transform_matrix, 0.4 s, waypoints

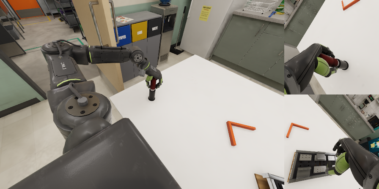R 485 -328 263, 2 0 -100, 99 17 2, 26, tips 16 19 107, 16 75 107, 6 43 74, -10 40 66, -21 39 59. L 397 395 116, -4 4 -100, -86 51 5, 27, tips 16 -24 124, 23 -67 125, 6 -66 124, -10 -43 56, -22 -42 51. Base. Head 53 49. Camera 67 62 572, 39 53 -75, 80 -60 0
right matrix: -0.171 0.985 0.015 0.485 0.985 0.171 -0.002 -0.328 -0.004 0.015 -1.000 0.263; gripper: 0.026; thumb: 0.016 0.019 0.107; index: 0.016 0.075 0.107; middle: 0.006 0.043 0.074; ring: -0.010 0.040 0.066; little: -0.021 0.039 0.059
left matrix: -0.515 -0.856 -0.036 0.397 -0.857 0.513 0.044 0.395 -0.019 0.054 -0.998 0.116; gripper: 0.027; thumb: 0.016 -0.024 0.124; index: 0.023 -0.067 0.125; middle: 0.006 -0.066 0.124; ring: -0.010 -0.043 0.056; little: -0.022 -0.042 0.051
base: 0.000 0.000 0.000
head: 0.929 0.854

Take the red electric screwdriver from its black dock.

right matrix: -0.171 0.985 0.014 0.486 0.985 0.171 -0.002 -0.327 -0.005 0.014 -1.000 0.263; thumb: 0.016 0.018 0.107; middle: 0.006 0.044 0.074
left matrix: -0.516 -0.856 -0.038 0.399 -0.857 0.514 0.043 0.395 -0.018 0.055 -0.998 0.133; gripper: 0.013; thumb: 0.016 -0.038 0.121; index: 0.023 -0.063 0.124; middle: 0.006 -0.063 0.123; ring: -0.010 -0.042 0.056; little: -0.021 -0.042 0.051
head: 0.928 0.854
